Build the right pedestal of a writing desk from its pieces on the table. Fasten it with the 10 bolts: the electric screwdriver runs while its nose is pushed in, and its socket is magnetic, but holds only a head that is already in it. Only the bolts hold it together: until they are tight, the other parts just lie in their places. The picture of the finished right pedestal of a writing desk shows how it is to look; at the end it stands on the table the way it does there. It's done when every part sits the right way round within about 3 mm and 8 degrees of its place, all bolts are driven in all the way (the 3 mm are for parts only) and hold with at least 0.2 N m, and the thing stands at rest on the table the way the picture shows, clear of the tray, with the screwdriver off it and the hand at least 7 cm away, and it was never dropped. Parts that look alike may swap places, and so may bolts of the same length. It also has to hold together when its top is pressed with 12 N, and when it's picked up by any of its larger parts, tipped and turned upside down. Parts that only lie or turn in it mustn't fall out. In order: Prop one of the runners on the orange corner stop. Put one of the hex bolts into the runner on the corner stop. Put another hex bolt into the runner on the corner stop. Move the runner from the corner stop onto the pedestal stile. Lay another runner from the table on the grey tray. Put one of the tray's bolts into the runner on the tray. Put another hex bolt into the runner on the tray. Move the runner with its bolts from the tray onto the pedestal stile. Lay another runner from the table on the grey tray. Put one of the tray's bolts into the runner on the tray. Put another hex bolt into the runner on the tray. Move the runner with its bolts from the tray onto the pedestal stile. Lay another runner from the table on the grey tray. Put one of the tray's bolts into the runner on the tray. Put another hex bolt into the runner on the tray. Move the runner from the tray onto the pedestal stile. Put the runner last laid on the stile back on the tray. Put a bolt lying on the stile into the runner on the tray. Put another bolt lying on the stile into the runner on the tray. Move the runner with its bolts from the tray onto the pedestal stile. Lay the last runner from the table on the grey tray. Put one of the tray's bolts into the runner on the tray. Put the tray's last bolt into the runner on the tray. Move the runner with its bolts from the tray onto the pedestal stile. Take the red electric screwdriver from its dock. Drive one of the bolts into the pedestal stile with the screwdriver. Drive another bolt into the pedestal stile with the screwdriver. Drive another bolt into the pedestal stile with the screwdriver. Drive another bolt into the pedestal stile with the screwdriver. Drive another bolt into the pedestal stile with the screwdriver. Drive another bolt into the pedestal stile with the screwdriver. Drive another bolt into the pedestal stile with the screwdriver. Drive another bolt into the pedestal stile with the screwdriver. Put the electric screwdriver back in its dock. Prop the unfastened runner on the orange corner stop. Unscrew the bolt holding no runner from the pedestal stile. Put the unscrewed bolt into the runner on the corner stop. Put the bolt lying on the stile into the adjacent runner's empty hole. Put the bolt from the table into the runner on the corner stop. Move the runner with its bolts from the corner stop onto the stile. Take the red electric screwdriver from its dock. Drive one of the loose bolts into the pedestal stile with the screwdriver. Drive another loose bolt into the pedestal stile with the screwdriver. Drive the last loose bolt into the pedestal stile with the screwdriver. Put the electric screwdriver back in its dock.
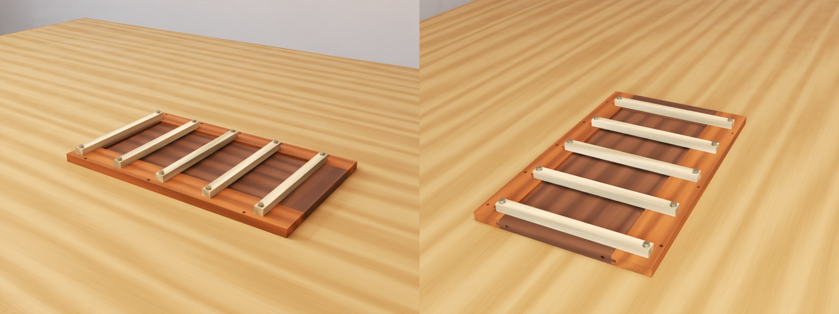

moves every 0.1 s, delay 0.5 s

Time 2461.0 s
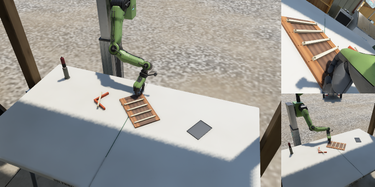C540 R500792596498600497434496425004t517534606i518560608m506544574r490540566e455727655

hold
hold
hold
hold
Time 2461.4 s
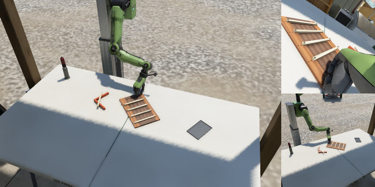C540 R500792596498600497434496425004t517533606i518560608m506544574r490540566e455727655

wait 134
R499501501
hold
R499502501
hold
hold
hold
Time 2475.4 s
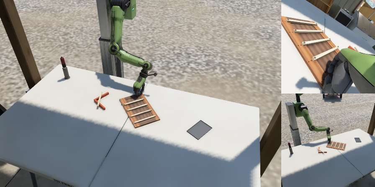C540 R500792596498600497434496425004t517533606i518561608m506544574r490540566e455727655

hold
hold
hold
hold
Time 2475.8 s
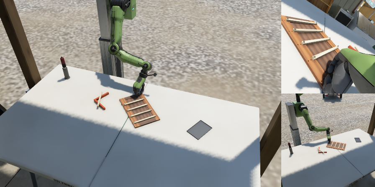C540 R499792596498600497434496425004t517533606i518561608m506544574r490540566e455728655

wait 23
Rt500505500i500495500
hold
Ri500495500
Rt500497500i500495500
Rt500497500i500499500
Rt501500499i501498498m500500498r500500499
Rm500500497r500500497
Rt500503499i500498499m500500497
Rm500500497r500500497
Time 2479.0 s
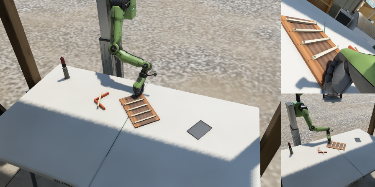C540 R499792596498600497434496425000t517537606i518556608m506544574r490540566e455728655

Rm500500497r500501498
Rr500501498
Ri500498499
hold
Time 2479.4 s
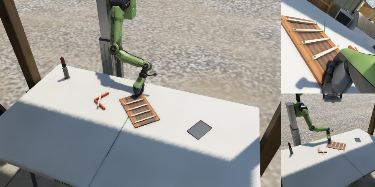C540 R499792596498600497434496425000t518536606i519555607m506544572r490540564e455728655

hold
hold
hold
hold
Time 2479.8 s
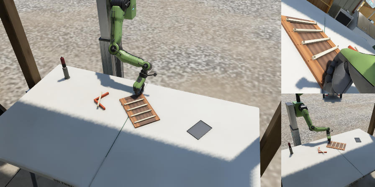C540 R499792596498600497434496425000t517536606i519554607m506544569r490541561e455728655

hold
hold
hold
hold
hold
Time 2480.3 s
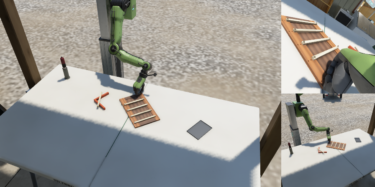C540 R499792596498600497434496425000t517536606i519554607m506544569r490541561e455728655

hold
Rt500502499m500500501r500500501
Rt500499500i500503500m500500502r500500502
Rt500497500i500505500m500500503r500500503
Rm500500503
Rt501498500m500500503r500500502
Rr500500502
Rm500501502
Rt501501500i500498500r500500502
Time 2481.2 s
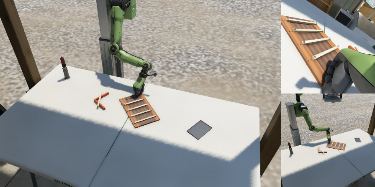C540 R499792596498600497434496425000t517535606i519557607m506544571r490541563e455728655

Rt500502499i500496499
Rt500505499i500493499m500500501
Rt499505499i500494499
hold
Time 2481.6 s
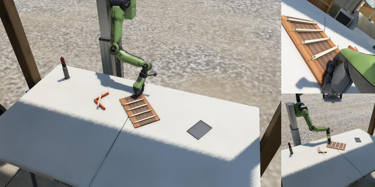C540 R499792596498600497434496425003t518534606i519559607m506544574r490541565e455728655

Ri501496499m500500501r500500501
Rt499503499
Rt498503499i502496499
Rt497504499i502496499
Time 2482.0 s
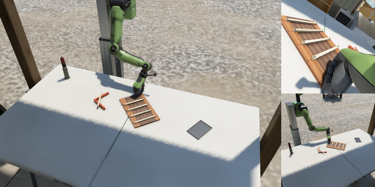C540 R499792596498600497434496425000t518536605i519555607m506544575r490541566e455728655

Ri502496499
Rt498504499
R499501501t499504499i501496499
Rt498501500i502500500
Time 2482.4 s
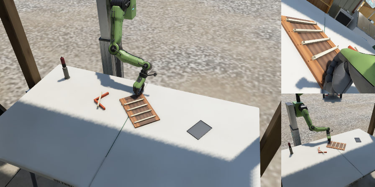C540 R499792596498600497434496425000t516537605i520554607m506544576r490541567e455727655

Rt497498501i503502500
Rt496497500i504504500
Rt498497500i503504500
Rt502497500i499504500
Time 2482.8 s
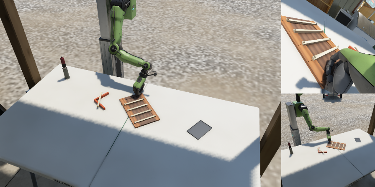C540 R499792596498600497434496425000t513539605i523551607m506544576r490541567e455727655

Rt506497500i495504500
Rt508497500i492503500
Rt506499500i494501500
Rt503501500i497498500
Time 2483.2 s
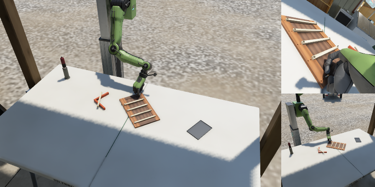C540 R499792596497600497434496425000t509537605i527555607m506544576r490541567e455728655

Rt501504499i500495499m500500501
Rt501505499i501493499
Rt500504499
hold
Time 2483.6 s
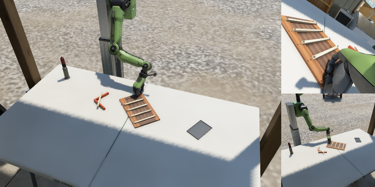C540 R499792596497600497434496425003t517534605i519559607m506544576r490541567e455728655

Rt499503499
Rt498503499i501496498
Rt497504499i502496498
Ri502496499
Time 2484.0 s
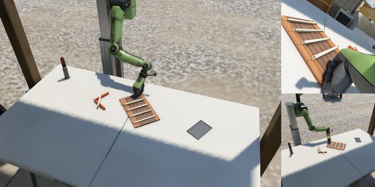C540 R499792596498600497434496425000t518537605i519554607m506544576r490541567e455727655

Rt498504500i502497500
Ri502496500
Rt499503500i501496499
Rt498499501i502500500
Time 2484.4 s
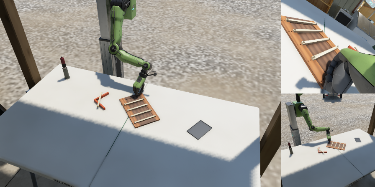C540 R499792596498600497434496425000t515538605i520553606m506544576r490541567e455727655

Rt496496501i503504500
hold
Rt500496500i501505500
Rt504497499i496504500
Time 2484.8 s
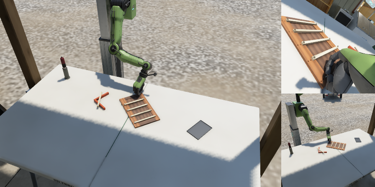C540 R499792596498600497434496425000t512540605i524551607m506544577r490541567e455727655

Rt508497499i493504500
Rt508498500i493502500
Rt505500500i496499500
Rt502502500i499495499
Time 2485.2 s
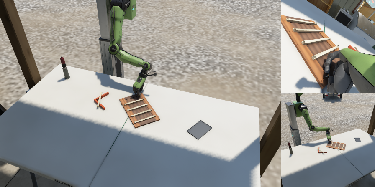C540 R499792596498600497434496425000t509537606i526555607m506544577r490541567e455728655

Rt500505499i500493499
Rt499505499i501494499
hold
hold
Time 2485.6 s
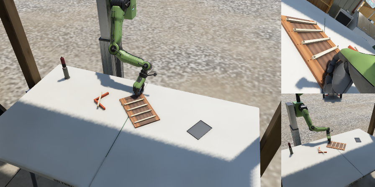C540 R499792596498600497434496425003t518534605i519559607m506544577r490541567e455728655

Rt499503499
Rt498503500i502496499
Rt498504499
Rt498504499i503496499
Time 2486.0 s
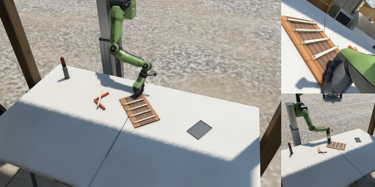C540 R499792596498600497434496425000t517537605i519554607m506544576r490541567e455727655

Ri502496499
Rt499504499i501496499
Rt498500501i501500500
Rt496497501i502502500
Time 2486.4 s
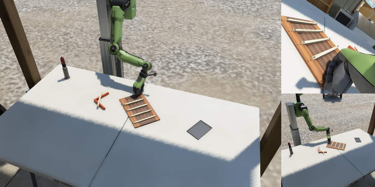C540 R499792596498600497434496425000t515538606i521553607m506544577r490541567e455727655

Rt496496501i504504500
Rt498496500i502504500
Rt503497500i498504500
Rt507497500i494504501
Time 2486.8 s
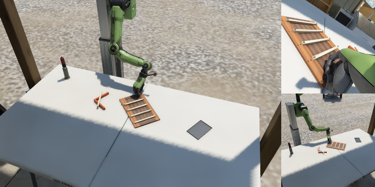C540 R499792596498600497434496425000t512540605i524551607m506544577r490541567e455727655

Rt509498500i493503500
Ri495501500
Rt503501499i498497499
Rt501504499i500494499
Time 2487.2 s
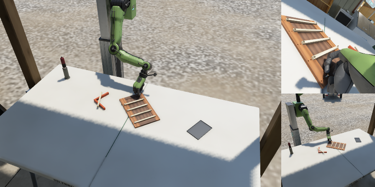C540 R499792596498600497434496425000t510536605i526556607m506544577r490541567e455728655

Rt500505499i501493499
hold
Rt498503500
hold
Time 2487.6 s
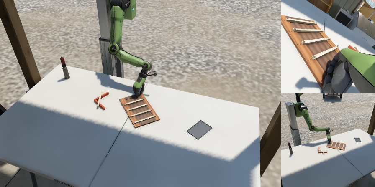C540 R499792596498600497434496425002t518534605i519558607m506544577r490541567e455728655

Rt497503499i501497499
Rt498504499i502497499
Rt498504499i502497499
Rt498504499i502496499
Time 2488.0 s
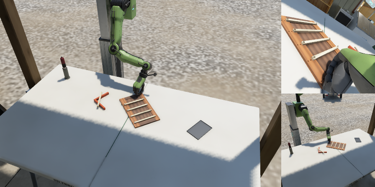C540 R499792596498600497434496425000t518537605i520554607m506544577r490541567e455727655

hold
hold
Rt497498501i502502501
Rt495496501i504505501
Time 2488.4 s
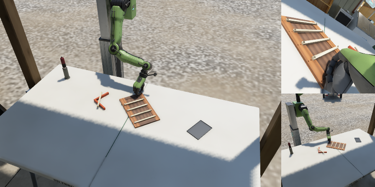C540 R499792596498600497434496425000t515539605i522553607m506544577r490541567e455727655

hold
Rt500497500i500504500
Rt506497500i496504500
Rt509497500i493504500
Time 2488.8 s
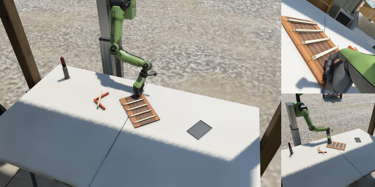C540 R499792596498600497434496425000t512540605i523550606m506544577r490541567e455728655

Ri494502500
Rt504501499i496498499
Rt501503499i499495499
Rt501506499i501493499
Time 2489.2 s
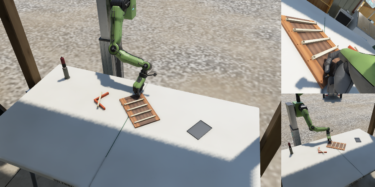C540 R499792596497600497434496425000t510536606i526556607m506544577r490541567e455728655

Rt500505499
Rt499504499
hold
Rt498503499
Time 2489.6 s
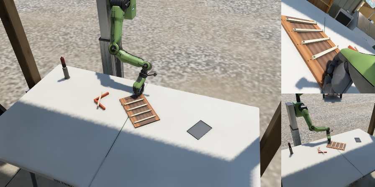C540 R499792596498600497434496425000t518535605i519557607m506544576r490541567e455728655

Rt498503499i502496499
Rt498503499
Rt498504499i502496499
Ri501496499
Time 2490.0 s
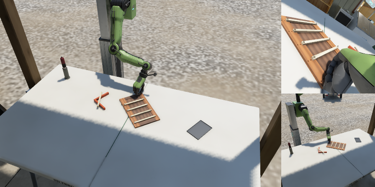C540 R499792596498600497434496425000t517538605i520554607m506544577r490541567e455727655

hold
Rt498499501i502500500
Rt496497501i504504500
Rt495496501i504505501
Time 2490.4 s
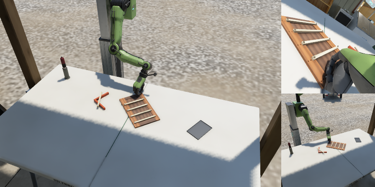C540 R499792596498600497434496425000t514539605i522552607m506544577r490541567e455727655

Rt498496500i501505500
Rt504497500i497504500
Rt508497500i493504500
Rt509498500i493503500
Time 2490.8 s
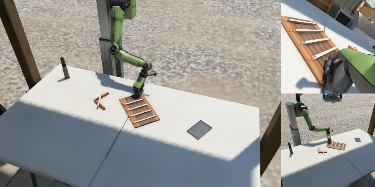C540 R499792596497600497434496425000t511539605i525552607m506544577r490541567e455728655

Rt505500500i495500500
Rt502502500i498496500
Rt500505499i500493499
Ri501493499
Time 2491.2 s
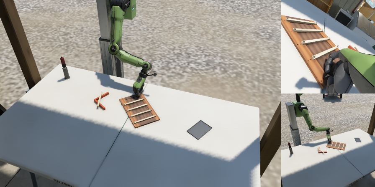C540 R499792596497600497434496425002t513535605i523558607m506544577r490541567e455728655

hold
Rt500503499
hold
Rt499503499
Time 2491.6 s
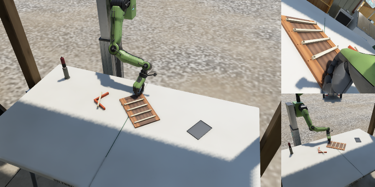C540 R499792596498600497434496425000t518536605i519556607m506544576r490541567e455728655

hold
hold
Ri501497498
hold
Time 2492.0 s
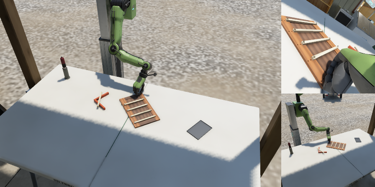C540 R499792596498600497434496425000t518537605i519554607m506544576r490541567e455727655

Rt500499500i501500500
Rt499498500i501503500
Rt499497500i501505501
R500500500
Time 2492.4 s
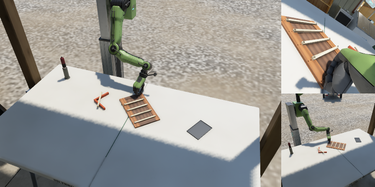C540 R499792596498600497434496425000t516537605i519554607m506544576r490541567e455727655

Rt501498500i500503500
Rt502499500i498501500
Rt503499500
Rt502500500
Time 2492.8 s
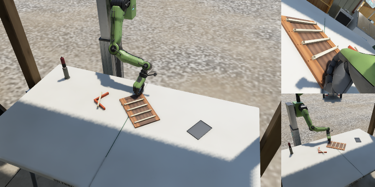C540 R499792596498600497434496425000t516536605i520556607m506544577r490541567e455728655

Rt501501500i500497500
Rt500504500i500494499
Rt500505500i501493499
Rt499504499
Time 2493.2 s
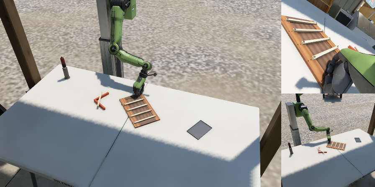C540 R499792596497600497434496425003t517534605i519559607m506544577r490541567e455728655

hold
hold
hold
Rt500501500
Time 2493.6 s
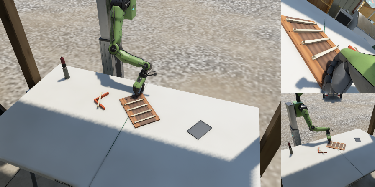C540 R499792596498600497434496425000t518537605i519554607m506544576r490541567e455727655

hold
hold
hold
hold
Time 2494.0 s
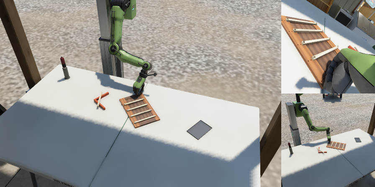C540 R499792596498600497434496425000t517538605i520552607m506544576r490541567e455728655

Ri499500500
Rt500497500i499504500
Rt500495500i500507500
hold
Ri500504501
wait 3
Rm500500499
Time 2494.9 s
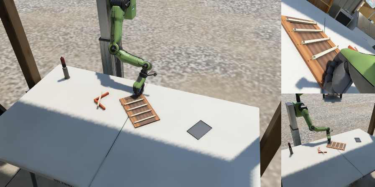C540 R499792596498600497434496425000t517536605i519557607m506544577r490541567e455728655

Rt500499501i499502500m500499498r500499499
hold
Rt500499501
hold
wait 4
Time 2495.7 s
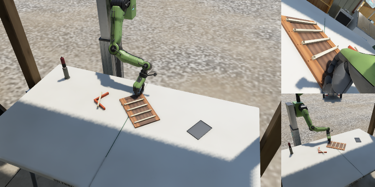C540 R499792596498600497434496425004t517533606i518561608m506543575r490540566e455728655

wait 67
R499495501499500500500
R497491502497500499500
R493491505494499496500
R488493508491498493500
R488495510492497492500
R492497510494497492500
R497498507
hold
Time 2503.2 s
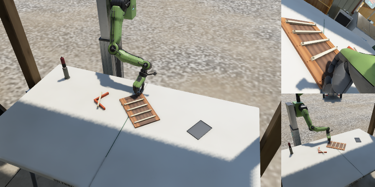C540 R499790597499600494434495425004t517533606i518561608m506543575r490540566e450727655

R501500501500500500500
hold
hold
hold
